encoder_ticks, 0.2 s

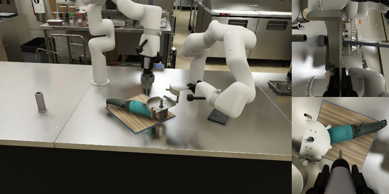R joints 39 -3 11 115 -11 67 85, 385 9 270, 17 -9 -98, -50 -87 -1, 38. L joints -14 48 7 87 35 127 -62, 428 243 175, -80 -60 -1, -1 0 100, 2. Camera 1468 48 674, -88 -3 -48, -5 100 3
2496,2011,2179,3352,1921,2807,3015,38,1886,2590,2124,3037,2448,3495,1347,2

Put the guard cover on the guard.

2496,2010,2179,3351,1921,2809,3014,0,1887,2590,2124,3047,2467,3486,1357,0
